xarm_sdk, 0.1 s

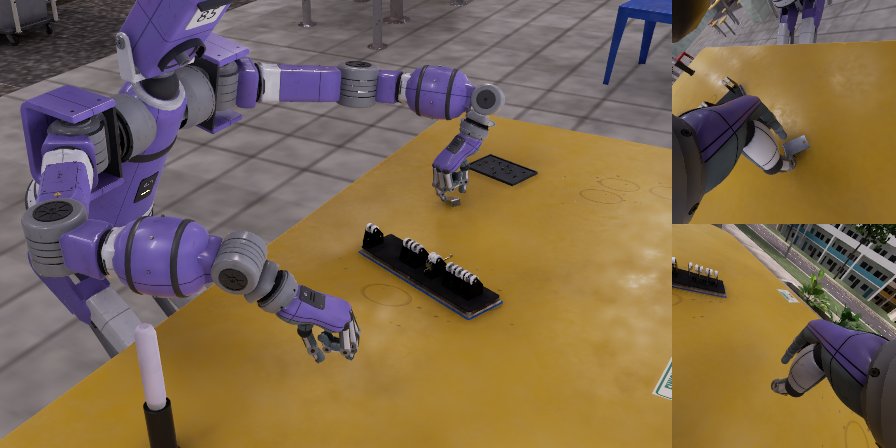R 668 -254 101, 6 13 -99, 87 49 11, 17, tips 15 24 125, 15 70 125, 6 43 74, -10 40 66. L 523 461 30, 8 13 -99, 48 86 15, 19, tips 15 -23 124, 15 -71 126, 7 -43 74, -10 -40 66. Base. Camera 1268 -1136 905, -49 73 -48, 84 54 -3
right.set_servo_cartesian([668.1, -254.1, 101.1, 173.5, -4.7, 119.9])
right.set_gripper_position(151)
right.move_thumb(15.2, 24.5, 124.7)
right.move_index(15.0, 69.7, 125.2)
right.move_middle(6.4, 43.4, 74.0)
right.move_ring(-9.9, 40.2, 65.7)
left.set_servo_cartesian([522.7, 461.0, 30.3, 171.3, 0.2, 150.7])
left.set_gripper_position(167)
left.move_thumb(14.5, -23.1, 124.3)
left.move_index(15.4, -70.8, 125.7)
left.move_middle(6.7, -43.2, 73.9)
left.move_ring(-9.8, -39.9, 66.0)
base.move(0.0, 0.0, 0.0)

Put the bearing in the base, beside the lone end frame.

right.set_servo_cartesian([668.1, -254.5, 100.8, 173.6, -4.7, 119.9])
right.set_gripper_position(147)
right.move_thumb(15.4, 24.7, 124.7)
right.move_index(14.9, 69.4, 125.1)
right.move_middle(6.4, 43.5, 73.9)
right.move_ring(-9.9, 40.2, 65.8)
left.set_servo_cartesian([523.1, 461.4, 23.3, 171.3, 0.2, 150.7])
left.move_thumb(14.7, -23.6, 124.3)
left.move_index(14.9, -70.9, 125.7)
left.move_middle(6.6, -43.2, 74.0)
left.move_ring(-9.8, -39.8, 65.9)
